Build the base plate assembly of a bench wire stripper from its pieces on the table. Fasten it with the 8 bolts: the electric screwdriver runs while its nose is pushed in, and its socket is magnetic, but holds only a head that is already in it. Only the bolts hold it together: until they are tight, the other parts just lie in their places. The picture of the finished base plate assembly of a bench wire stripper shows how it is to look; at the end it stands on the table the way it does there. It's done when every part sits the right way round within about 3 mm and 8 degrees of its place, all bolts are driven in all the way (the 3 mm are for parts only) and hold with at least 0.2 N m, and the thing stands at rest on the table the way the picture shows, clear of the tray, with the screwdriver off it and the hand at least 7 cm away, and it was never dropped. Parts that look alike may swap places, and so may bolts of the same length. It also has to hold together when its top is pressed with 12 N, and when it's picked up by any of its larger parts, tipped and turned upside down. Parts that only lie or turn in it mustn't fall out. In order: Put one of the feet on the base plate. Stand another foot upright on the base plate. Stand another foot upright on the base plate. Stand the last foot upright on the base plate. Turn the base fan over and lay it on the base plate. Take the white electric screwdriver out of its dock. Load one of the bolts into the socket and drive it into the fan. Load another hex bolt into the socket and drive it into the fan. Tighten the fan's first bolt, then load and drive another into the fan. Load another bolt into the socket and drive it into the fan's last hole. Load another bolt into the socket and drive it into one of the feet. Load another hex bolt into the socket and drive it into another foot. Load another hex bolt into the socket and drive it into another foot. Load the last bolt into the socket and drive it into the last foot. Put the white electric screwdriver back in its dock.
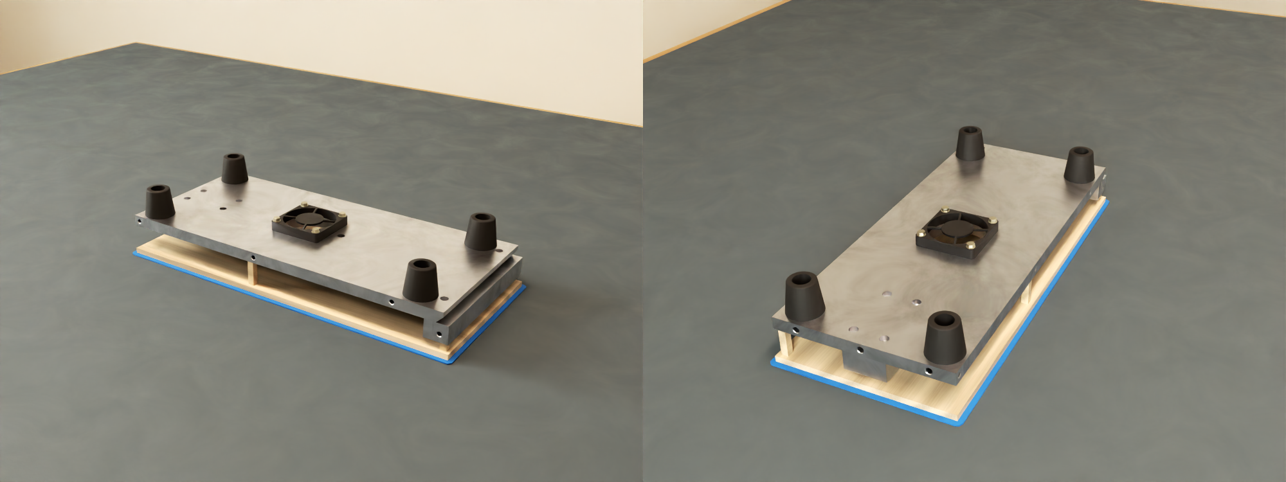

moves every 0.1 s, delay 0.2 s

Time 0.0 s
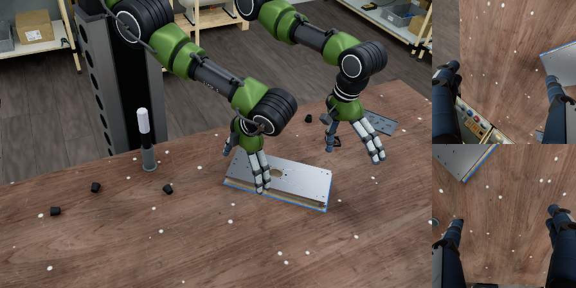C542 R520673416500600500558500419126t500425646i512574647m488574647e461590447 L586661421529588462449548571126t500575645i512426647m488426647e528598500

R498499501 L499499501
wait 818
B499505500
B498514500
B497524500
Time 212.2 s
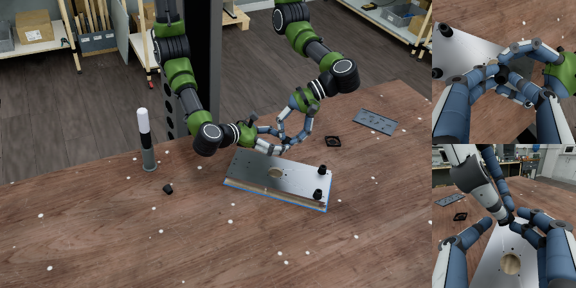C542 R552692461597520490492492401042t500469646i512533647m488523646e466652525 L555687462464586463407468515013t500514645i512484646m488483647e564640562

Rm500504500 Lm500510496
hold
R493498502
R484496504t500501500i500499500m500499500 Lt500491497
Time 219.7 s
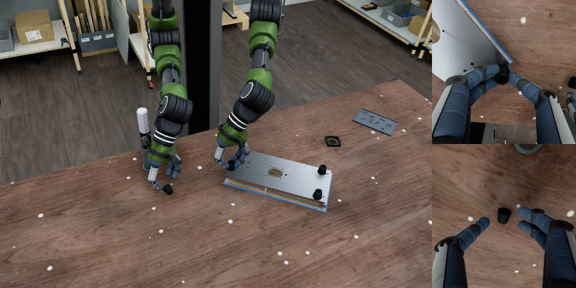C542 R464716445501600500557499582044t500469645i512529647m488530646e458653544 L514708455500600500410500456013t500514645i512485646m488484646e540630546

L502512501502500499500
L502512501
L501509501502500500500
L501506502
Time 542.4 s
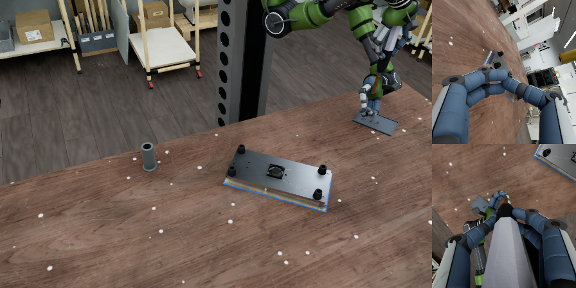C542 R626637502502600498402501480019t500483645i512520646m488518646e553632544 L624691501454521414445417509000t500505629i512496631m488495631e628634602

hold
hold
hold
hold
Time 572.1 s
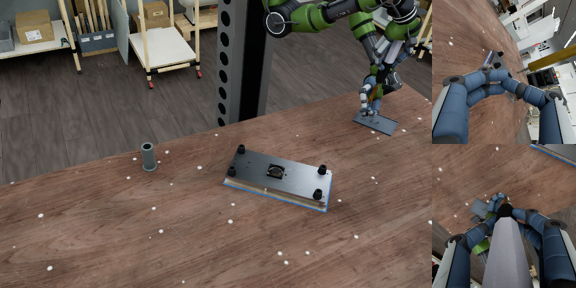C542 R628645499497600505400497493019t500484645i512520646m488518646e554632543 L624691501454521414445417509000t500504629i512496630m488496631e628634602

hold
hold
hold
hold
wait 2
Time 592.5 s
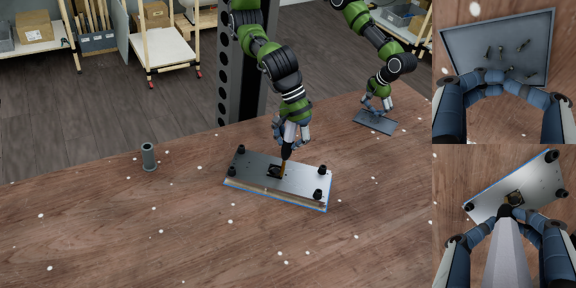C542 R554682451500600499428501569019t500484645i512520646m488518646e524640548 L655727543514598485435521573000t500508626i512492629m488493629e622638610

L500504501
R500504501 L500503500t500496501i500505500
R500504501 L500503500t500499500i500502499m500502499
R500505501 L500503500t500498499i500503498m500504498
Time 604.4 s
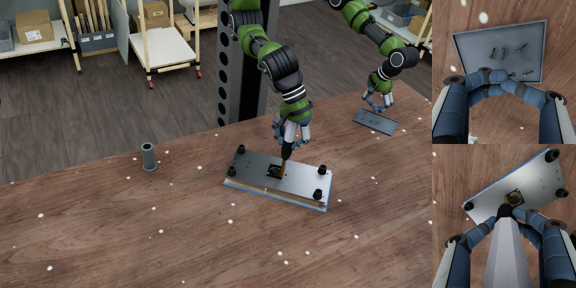C542 R556680452500600499427501568019t500483645i512520646m488518646e525640548 L653719541509598483431518570000t500504628i512497630m488496630e622638612

R543469529500484500500 L482479476490481530500
R546470532500483500500 L481480475489480531500
R546471533500482500500 L481480475489480531500
R546471535500482500500 L480481475489480531500
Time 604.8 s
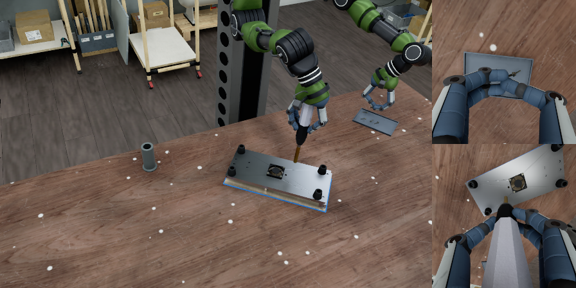C542 R569670461500600498416501555019t500483645i512520646m488518646e527640550 L647712532483594471415500552000t500504628i512497630m488496630e626637609

R546471535500482499500 L479481474489480531500
R546470535500482499500 L478480474489480531500
R546471534500481499500 L478480474489479531500
R547471534501481500500 L478481475489479531500
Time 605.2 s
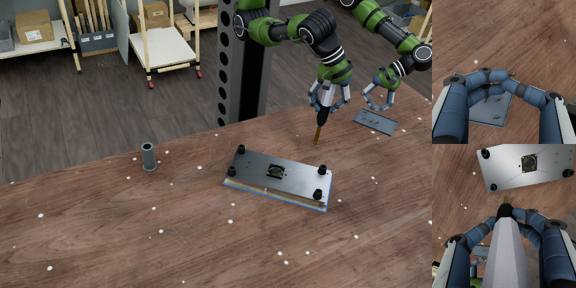C542 R584661472501600498407501536019t500483645i512520646m488518646e530640550 L639705522460579453409474533000t500504628i512497630m488496630e630636608

R547471534501482500500 L478481475489479531500
R546471534501482500500 L478481476489479531500
R545472534500482500500 L478481476488480531500
R545471533500482499500 L477482476488480531500
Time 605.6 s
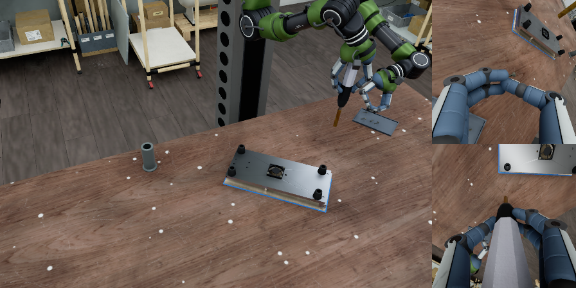C542 R598653482501600499402501518019t500483645i512520646m488518646e535639549 L633699514450559436416449519000t500504628i512497630m488496630e630636608

R546471533500482499500 L477483477489481529500
R546470531501482499500 L480485480491483525500
R542473529501483500500 L485488486494487519500m500503499
R534477524500486500500m500478491 L492493492496492511500t500498499
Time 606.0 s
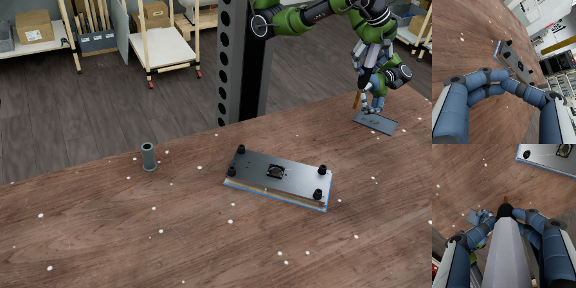C542 R615643494501600499400501494019t500483645i512520646m488518646e546635545 L625692504452529417437423510000t500504628i512498630m488496630e627636606

R524483518500490500500 L496496497498496505500t500499500m500502499
R513490511 L498498500t500498499i500502499m500504498
Lt500500501i500499500m500501499
R500498502 Lt500498499i500501499m500503498
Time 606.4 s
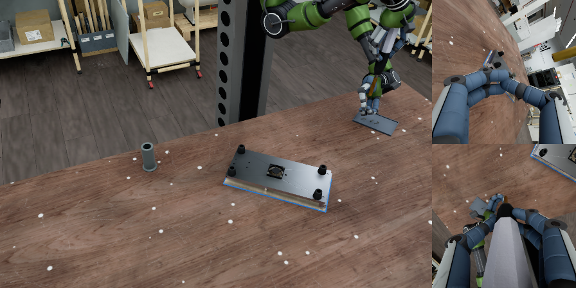C542 R625637501501600499402501481019t500483645i512520646m488518646e553632543 L623690502455521413444417508000t500504628i512498630m488496631e626636605

hold
hold
Lt500500501i500501500m500501499
R500498501 Lt500499500m500502499
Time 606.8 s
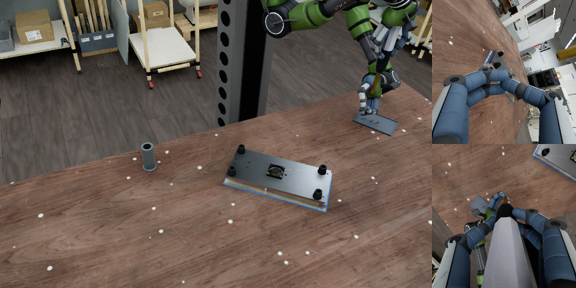C542 R625637501501600499402501481019t500483645i512520646m488518646e553632543 L623690502455521413444417508000t500504628i512497630m488496630e626636605

hold
Li500500499m500502499
hold
hold
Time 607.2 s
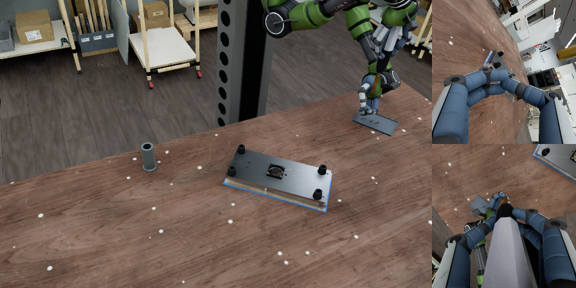C542 R625637501501600499402501481019t500483645i512520646m488518646e553632543 L623690502455521413444417508000t500504629i512497630m488496631e626636605

hold
hold
hold
hold
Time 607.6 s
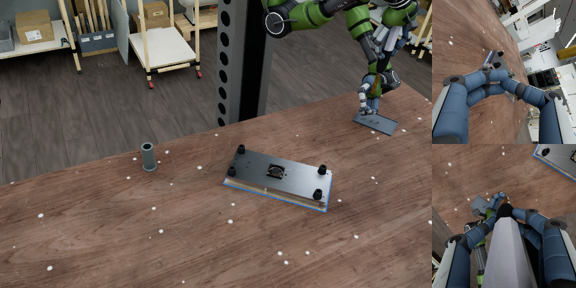C542 R625637501501600499402501481019t500483645i512520646m488518646e553632543 L623690502455521413444417508000t500503628i512497630m488496631e626636605

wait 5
Lt500501500
Lm500501499
Lt500499500i500502500m500503499
Lt500499500i500501500m500501499
Lm500503499
hold
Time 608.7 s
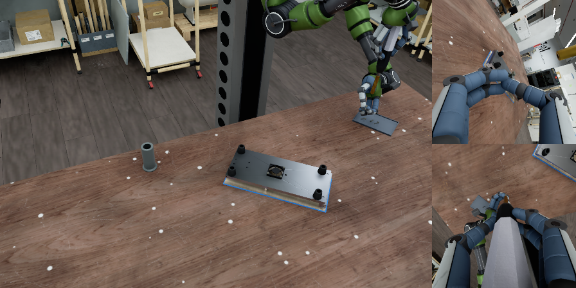C542 R625637501501600499402501481019t500483645i512520646m488518646e553632543 L623690502455521413444417508000t500504629i512497630m488496631e626636605

hold
Lm500502499
hold
hold
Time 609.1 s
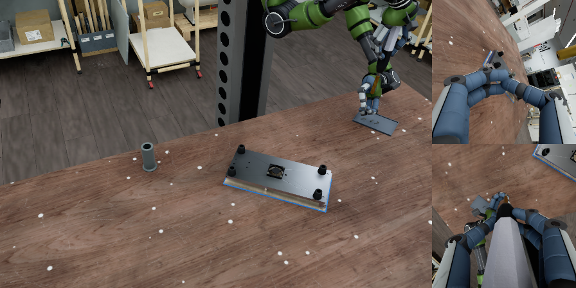C542 R625637501501600499402501481019t500483645i512520646m488518646e553632543 L623690502455521413444417508000t500504629i512497630m488496631e626636605

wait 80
R500502499501495500500
R501508497503488501500
R503514495505481502500
R504517494507478502500
R504519493507476502500
R504520494507477502500
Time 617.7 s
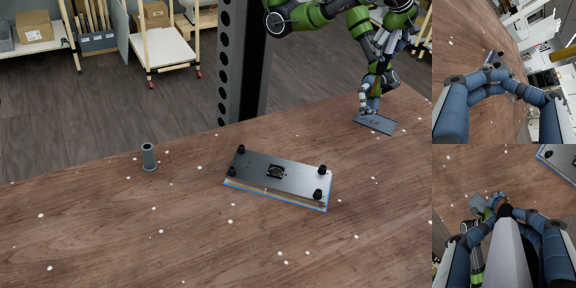C542 R626640500500600503406501467019t500483645i512520646m488518646e555630540 L623690502455521413444417508000t500504629i512497630m488496631e626636605

R503517495506480501500
R502513498504486501500
R500508500502492500500
R499504501
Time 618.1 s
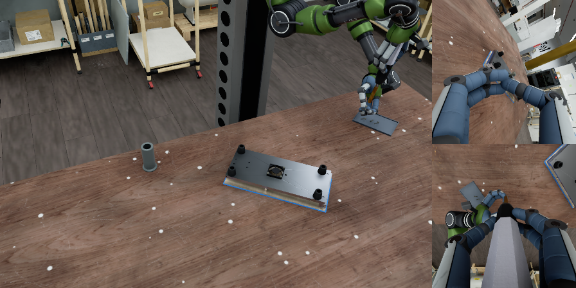C542 R628647498496599510417502444019t500483645i512520646m488518646e557627536 L623690502455521413444417508000t500504629i512497630m488496631e626636605

R499502501
R499501502
hold
hold
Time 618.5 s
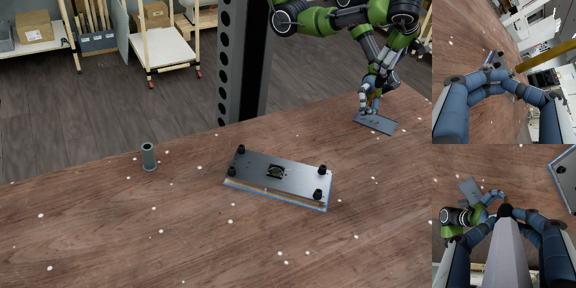C542 R628649498495599511420503440019t500483645i512520646m488518646e557627536 L623690502455521413444417508000t500504629i512497630m488496631e626636605

hold
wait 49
R499495501500501500500
R499491501499502500500
R499486501498506500500
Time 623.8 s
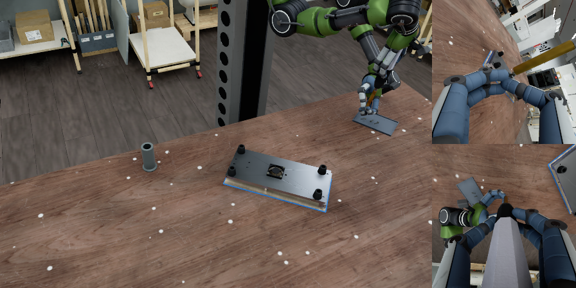C542 R627650498495599511420503441019t500483645i512520646m488518646e557627536 L623690502455521413444417508000t500504629i512497630m488496631e626636605

R498482503497511499500
R496481505496516499500
R496481505495519498500
R496481505494519498500
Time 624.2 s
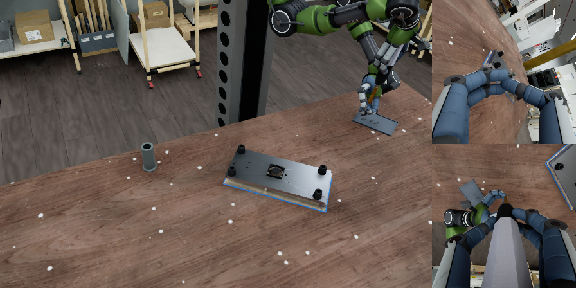C542 R627645499497600509414502450019t500483645i512520646m488518646e557628537 L623690502455521413444417508000t500504629i512497630m488496631e626636605

R496482505494519498500
R496483505495518498500
R497484504496517498500
R498487504497512499500
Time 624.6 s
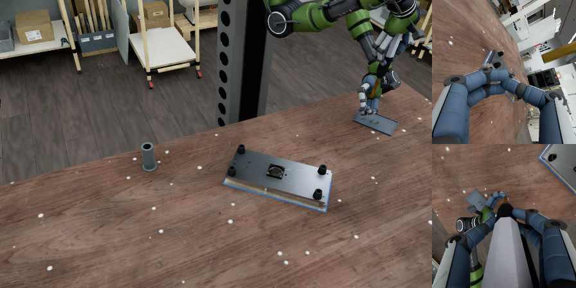C542 R626639500500600503405501470019t500483645i512520646m488518646e554631541 L623690502455521413444417508000t500504629i512497630m488496631e626636605

R499492503498507500500
hold
hold
hold
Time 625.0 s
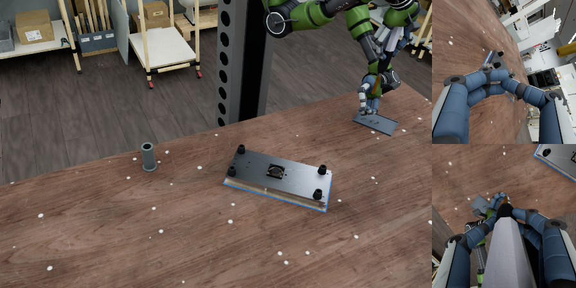C542 R626637500501600500402501480019t500483645i512520646m488518646e554631542 L623690502455521413444417508000t500504629i512497630m488496631e626636605

hold
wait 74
R500502500501496500500
R501508499503489500500
R502515497505482501500
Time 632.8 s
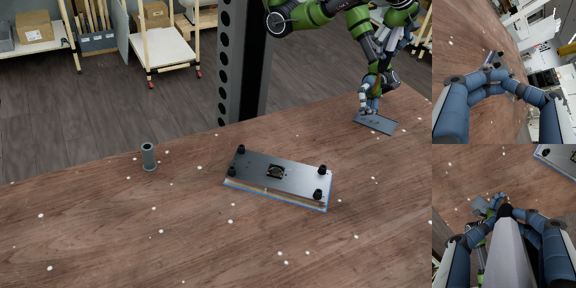C542 R626637500501600501402501479019t500483645i512520646m488518646e554631542 L623690502455521413444417508000t500504629i512497630m488496631e626636605

R502518496506478501500
R502519496506477502500
R502519496506477501500
R501517497505480501500
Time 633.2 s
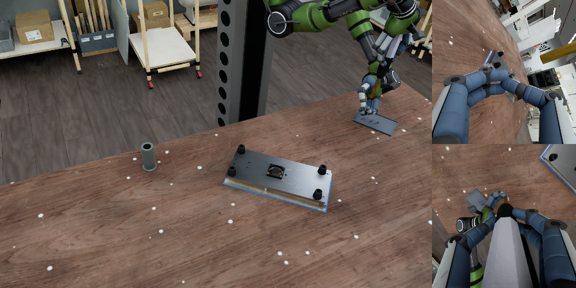C542 R627643499499600507409502458019t500483645i512520646m488518646e555630539 L623690502455521413444417508000t500504629i512497630m488496631e626636605

R500514498504486500500
R500509500502492500500
R499505501
R499502501
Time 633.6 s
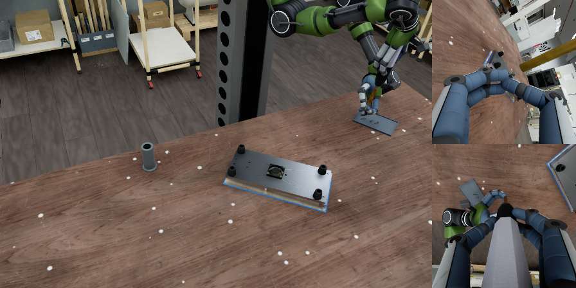C542 R627648498496599511419503442019t500483645i512520646m488518646e557628536 L623690502455521413444417508000t500504629i512497630m488496631e626636605

R499501501
R499501501
hold
hold
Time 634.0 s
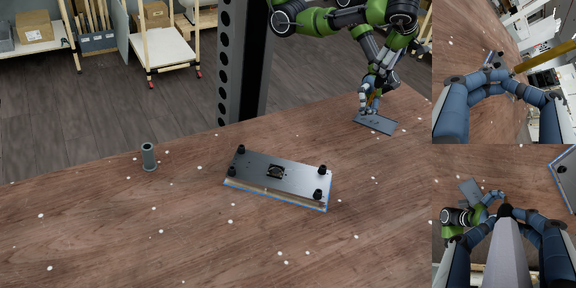C542 R627650498496599511419503441019t500483645i512520646m488518646e557628537 L623690502455521413444417508000t500504629i512497630m488496631e626636605

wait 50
R497500502
hold
R497500502
L499498501t500501501i500499500m500500499
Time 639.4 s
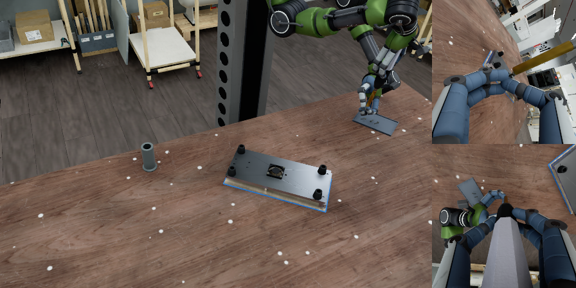C542 R627650498496599511419503441019t500483645i512520646m488518646e556628537 L623690502455521413444417508000t500504629i512497630m488496631e626636605

hold
hold
hold
hold
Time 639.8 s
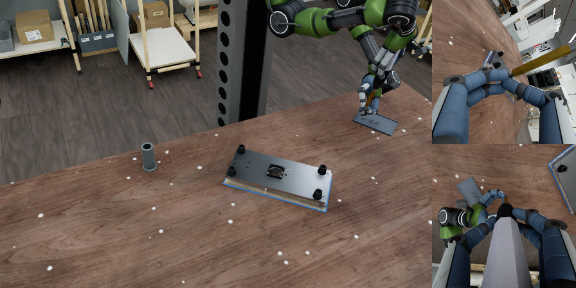C542 R627650498496599511419503441019t500483645i512520646m488518646e556628537 L623690502455521413444417508000t500505629i512496631m488495631e626636606

hold
hold
hold
hold
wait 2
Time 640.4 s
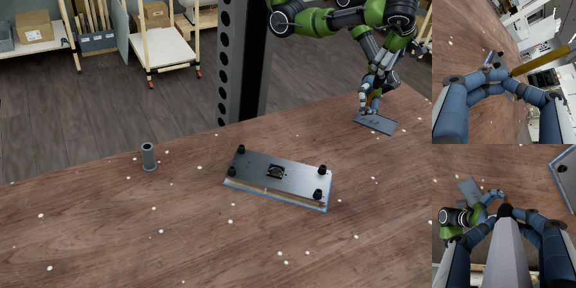C542 R627650498496599511419503441019t500483645i512520646m488518646e556628537 L623690502455521413444417508000t500505629i512496631m488495631e626636606

hold
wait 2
R500498501
hold
hold
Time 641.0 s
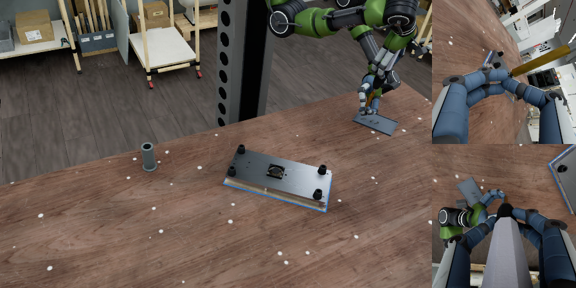C542 R627650498496599511419503441019t500483645i512520646m488518646e556628537 L623690502455521413444417508000t500505629i512496631m488495631e626636606

hold
hold
hold
hold
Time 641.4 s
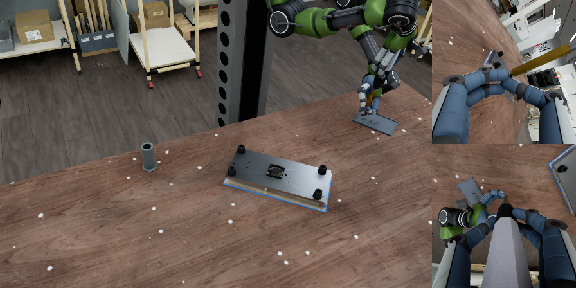C542 R627650498496599511419503441019t500483645i512520646m488518646e556628537 L623690502455521413444417508000t500505629i512496631m488495631e626636606

hold
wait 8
R499499500
hold
hold
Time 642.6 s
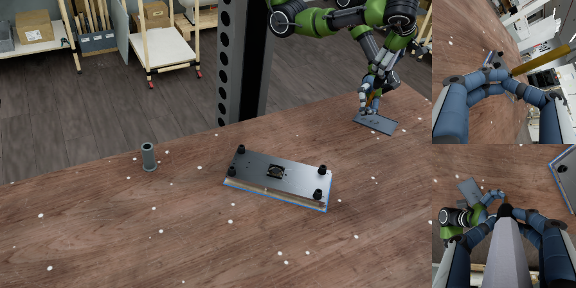C542 R627650498496599511419503441019t500483645i512520646m488518646e556628537 L623690502455521413444417508000t500505629i512496631m488495631e626636606

hold
R499498501
hold
hold
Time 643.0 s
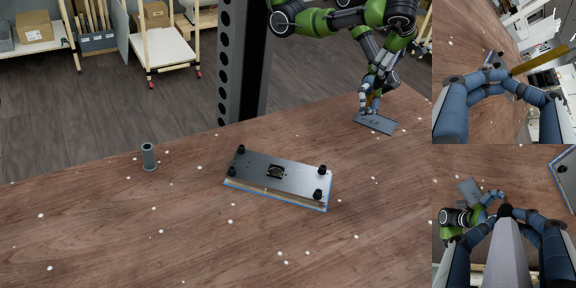C542 R627651498496599511419503441019t500483645i512520646m488518646e556628537 L623690502455521413444417508000t500505629i512496631m488495631e626636606

hold
hold
hold
hold
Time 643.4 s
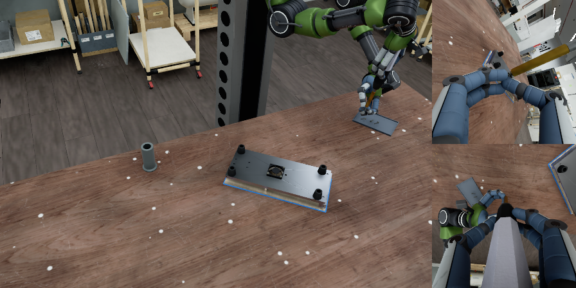C542 R627651498496599511419503441019t500483645i512520646m488518646e556628537 L623690502455521413444417508000t500505629i512496631m488495631e626636606

hold
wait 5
R499499501
R499500502
R499501502
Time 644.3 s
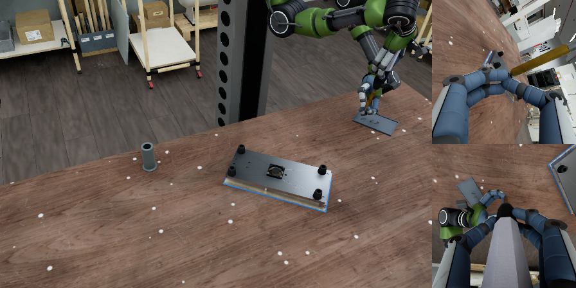C542 R627651498496599511419503441019t500483645i512520646m488518646e556628537 L623690502455521413444417508000t500505629i512496631m488495631e626636606

hold
hold
hold
R499499501500498500500
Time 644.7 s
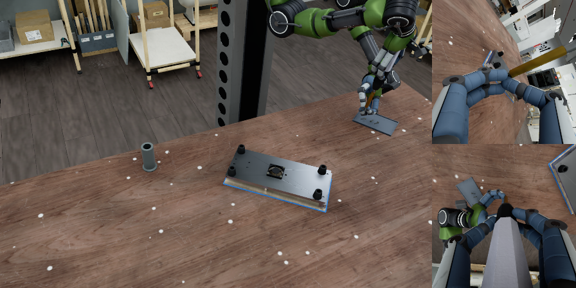C542 R627651498496599511419503441019t500483645i512520646m488518646e556629537 L623690502455521413444417508000t500505629i512496631m488495631e626636606

R499499501500493500500
R499499501
R499499501500502500500
R499499501500509501500
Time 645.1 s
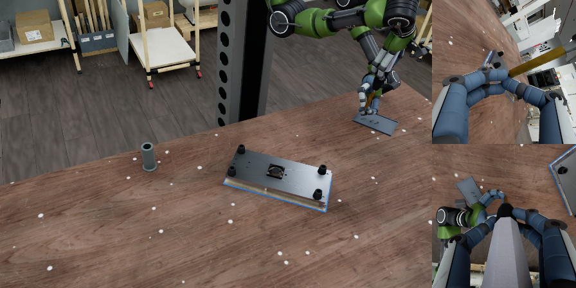C542 R626651498495599511422503437019t500483645i512520646m488518646e556628537 L623690502455521413444417508000t500505629i512496631m488495631e626636606

R499499501500507501500
R499496501500501500500
R499494500
R499490499500498500500
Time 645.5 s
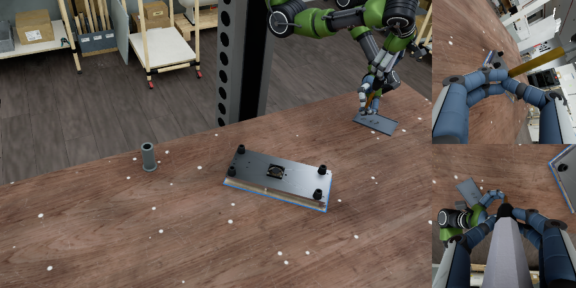C542 R626652499496599511418503442019t500483645i512520646m488518646e556629537 L623690502455521413444417508000t500505629i512496631m488495631e626636606

R499487499
R499484499 Lt500499500
R499484500
R500486500
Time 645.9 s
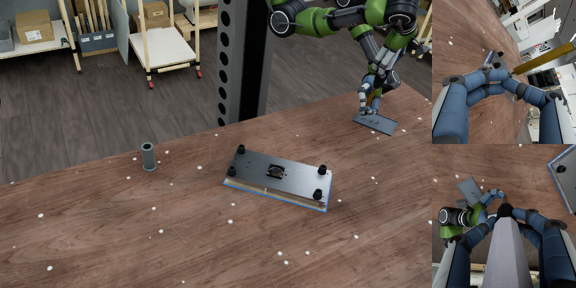C542 R626648498496599511419503441019t500483645i512520646m488518646e557628536 L623690502455521413444417508000t500505629i512496631m488495631e626636606

R500490500
hold
hold
hold
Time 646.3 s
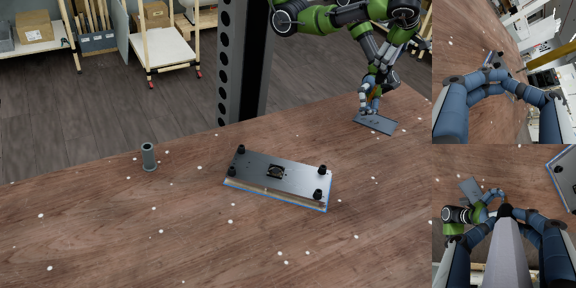C542 R627645498495599511419503441019t500483645i512520646m488518646e558627535 L623690502455521413444417508000t500504629i512496631m488495631e626636606

hold
hold
hold
hold
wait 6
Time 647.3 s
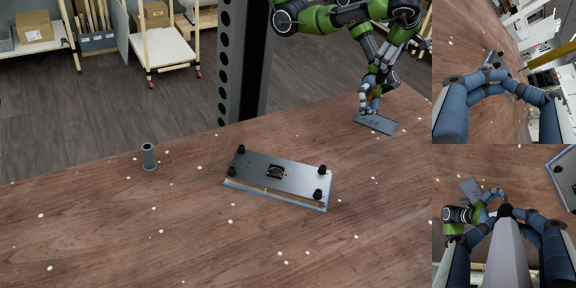C542 R627645498495599511419503441019t500483645i512520646m488518646e558627535 L623690502455521413444417508000t500504629i512496631m488495631e626636606

hold
hold
hold
hold
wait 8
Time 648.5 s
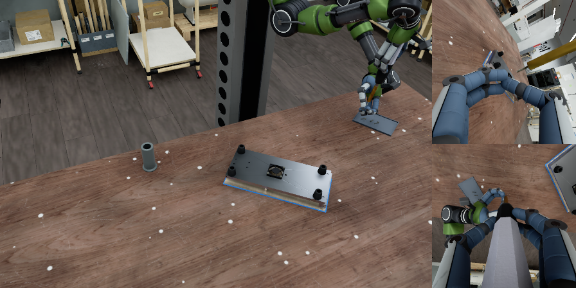C542 R627645498495599511419503441019t500483645i512520646m488518646e558627535 L623690502455521413444417508000t500504629i512496631m488495631e626636606

hold
hold
hold
hold
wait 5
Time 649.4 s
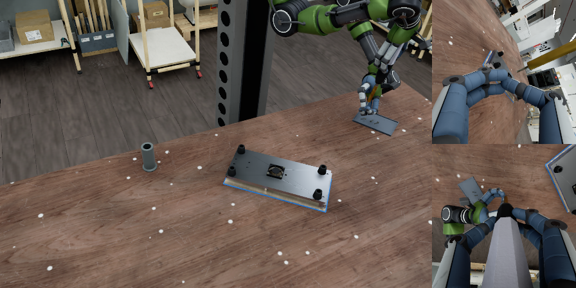C542 R627645498495599511419503441019t500483645i512520646m488518646e558627535 L623690502455521413444417508000t500504629i512496631m488495631e626636606

hold
hold
hold
hold
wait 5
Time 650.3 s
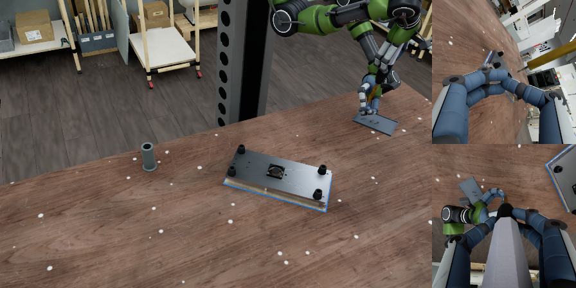C542 R627645498495599511419503441019t500483645i512520646m488518646e558627535 L623690502455521413444417508000t500504629i512496631m488495631e626636606

hold
hold
hold
hold
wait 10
